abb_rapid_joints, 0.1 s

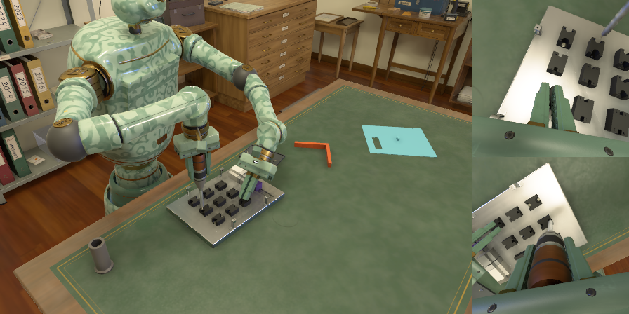R joints 105 53 -87 114 -125 115 58, 475 -238 176, 1 -1 -100, -57 -82 0, 38. L joints 88 -1 -96 51 -75 60 -81, 565 -135 48, -12 -67 -73, -98 17 0, 6. Torso joints 235. Base. Camera 930 -903 775, -38 73 -57, 89 45 -1
T_ROB_R: MoveAbsJ [105.3,53.1,-87.4,114.0,-125.3,115.0,58.0], vmax, fine, tool0;
T_ROB_R: g_MoveTo 37.7;
T_ROB_L: MoveAbsJ [87.9,-0.5,-95.8,50.9,-74.8,60.3,-81.4], vmax, fine, tool0;
T_ROB_L: g_MoveTo 5.6;
Set_torso [235.0];
Set_base [0.0,0.0,0.0];

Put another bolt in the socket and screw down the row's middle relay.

T_ROB_R: MoveAbsJ [104.8,53.2,-87.4,114.1,-125.5,114.6,58.1], vmax, fine, tool0;
T_ROB_R: g_MoveTo 27.7;
T_ROB_L: MoveAbsJ [87.7,-0.9,-96.1,50.3,-75.0,60.4,-81.5], vmax, fine, tool0;
T_ROB_L: g_MoveTo 7.7;
